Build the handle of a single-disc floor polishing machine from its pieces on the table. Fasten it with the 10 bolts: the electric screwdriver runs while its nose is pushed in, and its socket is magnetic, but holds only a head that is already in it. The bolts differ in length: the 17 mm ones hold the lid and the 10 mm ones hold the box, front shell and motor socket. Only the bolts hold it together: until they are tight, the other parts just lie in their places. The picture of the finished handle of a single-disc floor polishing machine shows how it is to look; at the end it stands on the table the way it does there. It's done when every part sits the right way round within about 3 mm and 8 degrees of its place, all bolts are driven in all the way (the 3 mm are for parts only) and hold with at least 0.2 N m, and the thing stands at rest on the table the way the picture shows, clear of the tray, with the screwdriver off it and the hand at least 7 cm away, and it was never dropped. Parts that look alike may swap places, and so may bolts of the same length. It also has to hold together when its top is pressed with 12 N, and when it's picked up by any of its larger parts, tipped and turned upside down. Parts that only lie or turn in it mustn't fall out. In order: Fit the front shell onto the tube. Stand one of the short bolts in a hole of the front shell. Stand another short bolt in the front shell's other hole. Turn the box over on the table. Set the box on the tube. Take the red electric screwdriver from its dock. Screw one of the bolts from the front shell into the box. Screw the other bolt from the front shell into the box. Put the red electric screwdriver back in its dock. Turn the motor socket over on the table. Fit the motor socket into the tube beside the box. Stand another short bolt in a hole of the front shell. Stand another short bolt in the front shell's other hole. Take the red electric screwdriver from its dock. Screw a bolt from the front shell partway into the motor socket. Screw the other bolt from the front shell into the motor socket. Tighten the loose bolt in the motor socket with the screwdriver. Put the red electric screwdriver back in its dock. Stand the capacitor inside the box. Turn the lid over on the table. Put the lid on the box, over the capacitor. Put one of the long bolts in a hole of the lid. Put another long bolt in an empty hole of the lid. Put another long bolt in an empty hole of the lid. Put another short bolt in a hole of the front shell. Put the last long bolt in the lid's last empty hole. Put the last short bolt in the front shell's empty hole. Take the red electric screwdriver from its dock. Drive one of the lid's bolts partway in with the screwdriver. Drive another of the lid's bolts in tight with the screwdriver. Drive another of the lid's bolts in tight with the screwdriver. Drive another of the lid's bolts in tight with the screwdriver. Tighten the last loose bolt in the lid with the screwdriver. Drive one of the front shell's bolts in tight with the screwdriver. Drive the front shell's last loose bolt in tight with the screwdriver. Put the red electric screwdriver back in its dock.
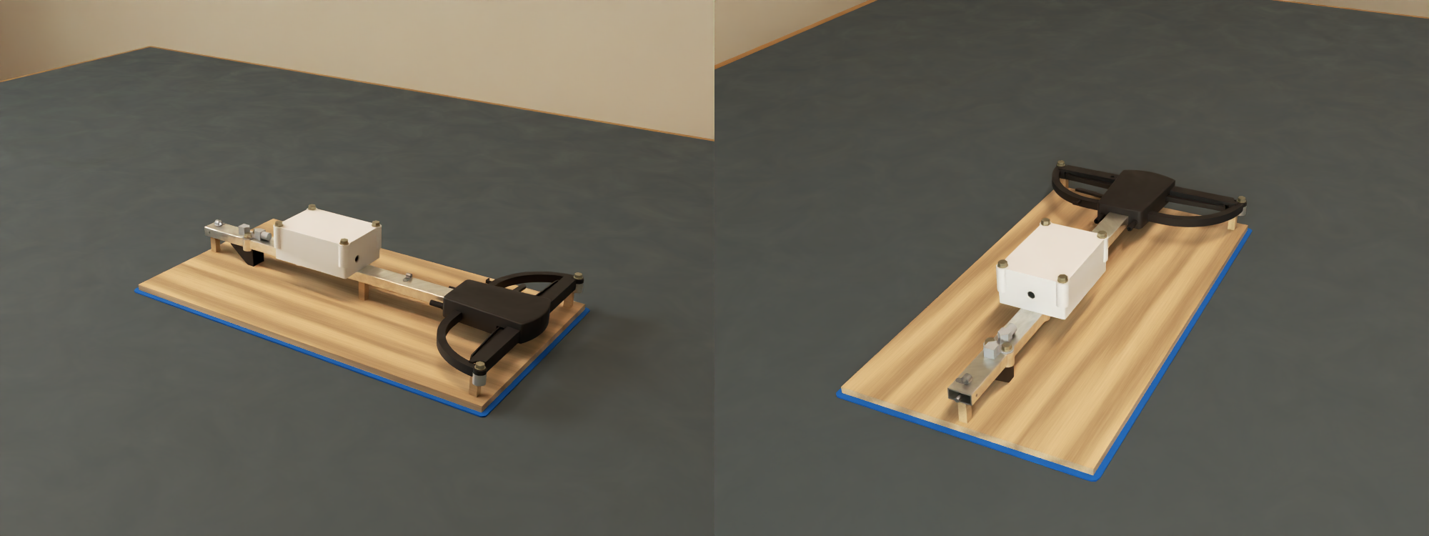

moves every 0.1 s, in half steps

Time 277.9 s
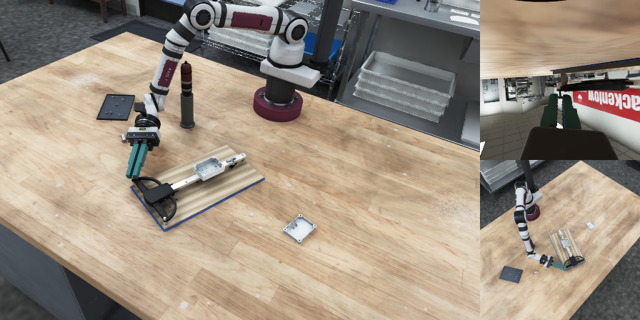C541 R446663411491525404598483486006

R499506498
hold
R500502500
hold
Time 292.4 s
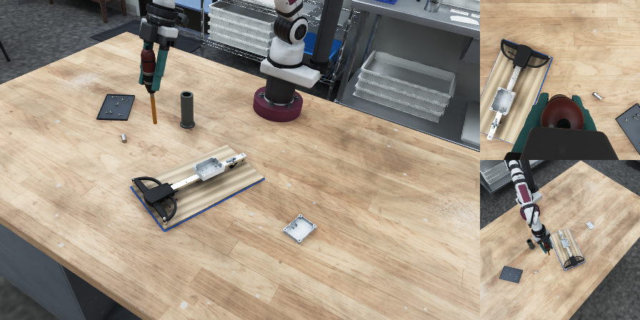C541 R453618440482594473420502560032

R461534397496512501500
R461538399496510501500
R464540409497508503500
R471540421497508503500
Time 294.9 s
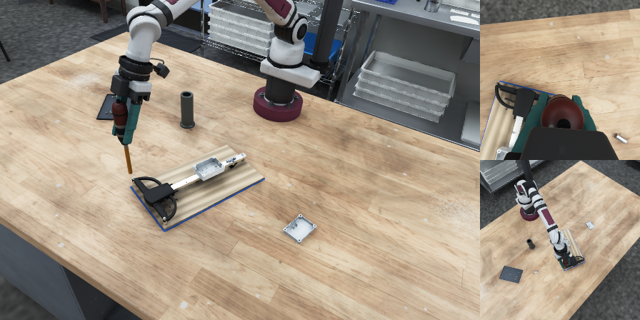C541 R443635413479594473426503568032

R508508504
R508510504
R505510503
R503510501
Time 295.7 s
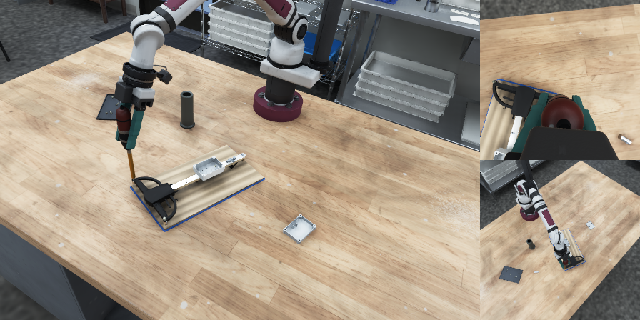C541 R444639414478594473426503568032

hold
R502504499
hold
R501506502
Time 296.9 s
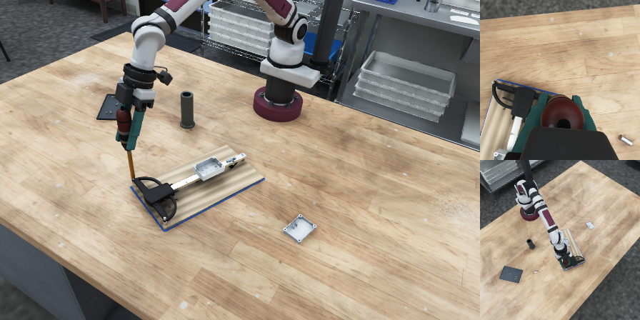C541 R444639413478594473426502568032

R504502499
hold
R504504501
hold
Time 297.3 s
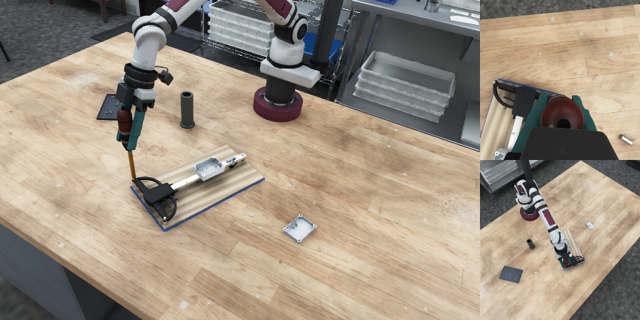C541 R445639413478594473426502568032

R501504502
R499504503
R499504504
R497504503
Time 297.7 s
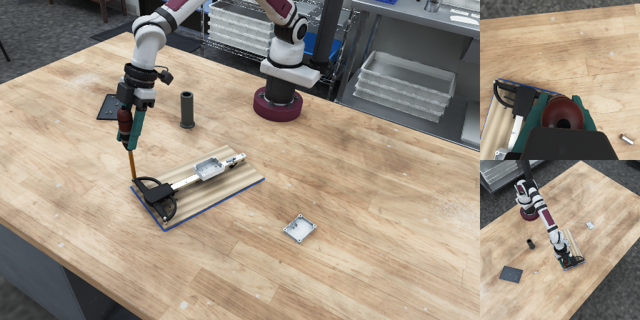C541 R445639414478594473426503568032

hold
hold
R497504499
hold
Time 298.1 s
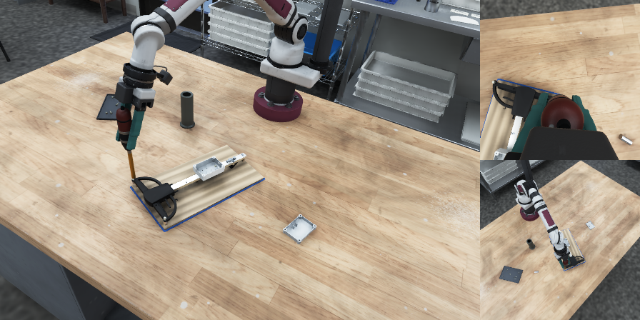C541 R444639413479594473426503568032

R499504498
R501504497
R503502497
hold
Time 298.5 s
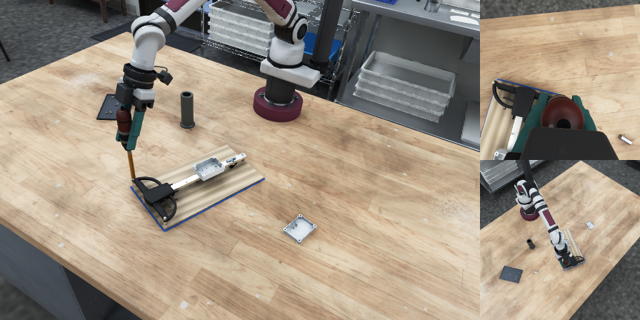C541 R444639413478594473426502568032

R504504501
hold
R501506502
hold
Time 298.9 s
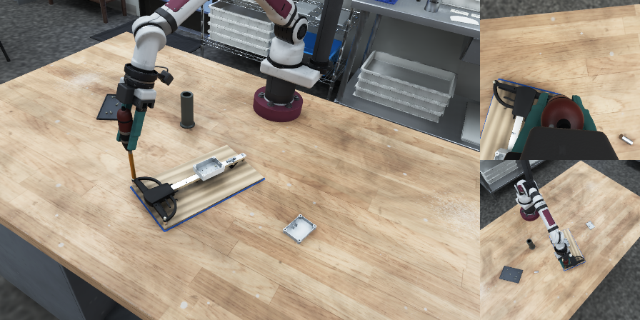C541 R444639413478594473426503568032

R499506503
hold
hold
hold
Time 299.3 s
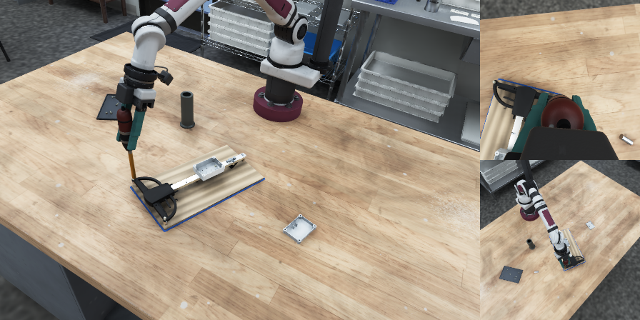C541 R444639413478594473426503568032

hold
hold
R500504500500498500500
R500504500502492499500
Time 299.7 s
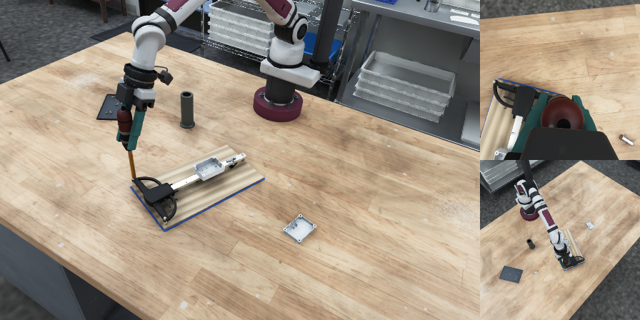C541 R444639413479594472426503567032

R500504500502490499500
R499504503500490500500
R499504503500490500500
R499504503502492499500
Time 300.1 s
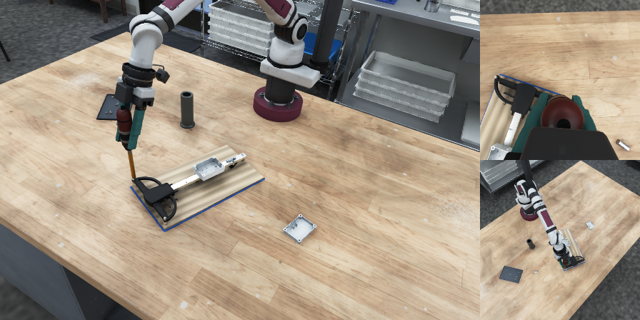C541 R444639413481594471421503561032

R498504501502492499500
R497504499502494499500
R497504499500496500500
R499502496500496500500
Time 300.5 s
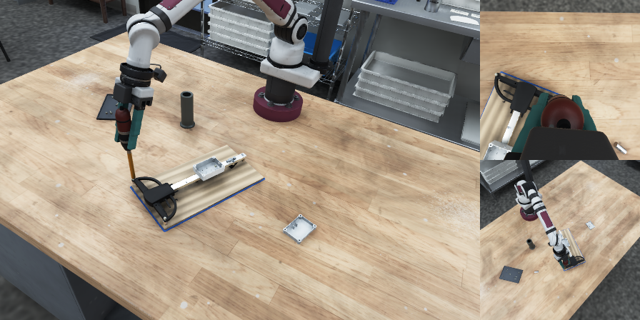C541 R444639413483594471418503558032

hold
R501504497
R504504499
R504502501500502500500
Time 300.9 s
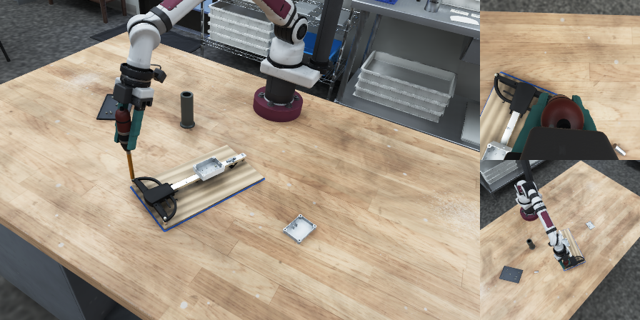C541 R444639413482594471418502557032

R504502501499504498500
R505504503501506497500
R505504503501508497500
R504504505501508496500
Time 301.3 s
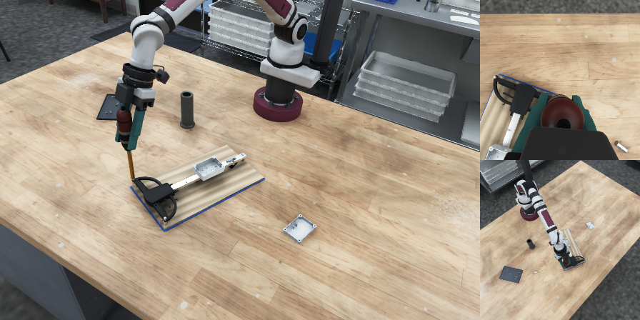C541 R444639413479594471421501561032

R501504504501508496500
R501504502501510496500
R501504502503510497500
R503506501501510497500
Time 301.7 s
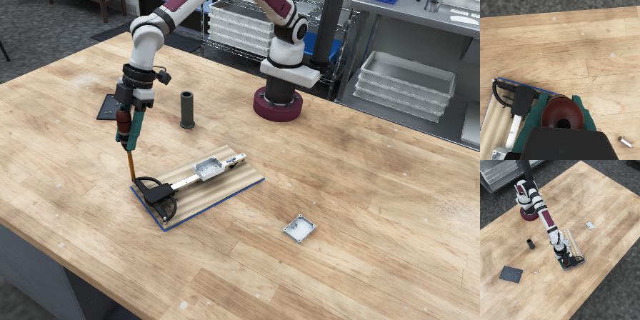C541 R444639413479594473425502566032

hold
hold
R500502500501502497500
hold
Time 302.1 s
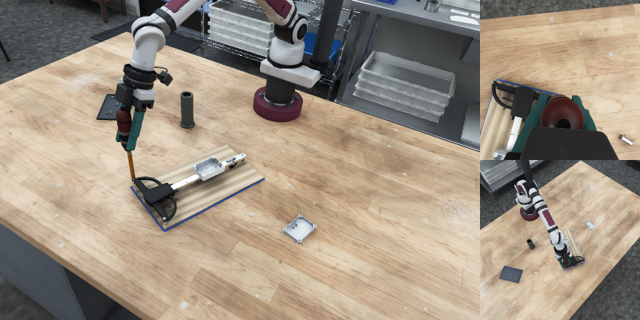C541 R444639413478594473427502568032

hold
hold
hold
hold
